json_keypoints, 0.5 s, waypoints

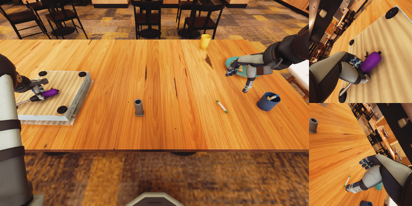R 471 -271 261, 0 -1 -100, 96 26 -1, 70, tips 13 -2 104, 18 80 105, 3 80 105, -11 81 102. L 565 522 93, 0 0 -100, -85 -53 0, 30, tips 13 -18 105, 18 -61 106, 3 -62 105, -10 -61 102. Base. Head 0 50. Camera 131 0 557, 64 0 -77, 0 -100 0
{"right": {"points": [471.8, -269.7, 381.5, 428.0, -282.4, 261.7, 514.4, -258.7, 261.2], "thumb": [13.0, -1.9, 104.4], "index": [17.9, 80.4, 105.2], "middle": [3.0, 80.1, 105.0], "ring": [-10.7, 81.1, 102.0]}, "left": {"points": [564.4, 521.7, 213.3, 543.3, 508.3, 93.2, 585.9, 535.0, 93.3], "thumb": [12.7, -18.2, 104.9], "index": [17.5, -60.5, 105.7], "middle": [3.4, -61.7, 105.5], "ring": [-10.4, -60.7, 102.1]}, "base": [0.0, 0.0, 0.000], "head": [-0.001, 0.872]}

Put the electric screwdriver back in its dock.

{"right": {"points": [471.8, -269.8, 381.5, 427.8, -282.5, 261.7, 514.5, -258.7, 261.2], "thumb": [12.8, -1.4, 104.3], "index": [17.9, 80.5, 105.1], "middle": [3.4, 80.0, 105.7], "ring": [-10.4, 80.3, 102.3]}, "left": {"points": [564.5, 521.8, 213.3, 551.3, 513.4, 93.3, 578.1, 530.2, 93.3], "thumb": [14.7, -37.9, 99.0], "index": [17.1, -48.4, 102.4], "middle": [3.4, -53.7, 103.2], "ring": [-10.5, -57.3, 101.3]}}
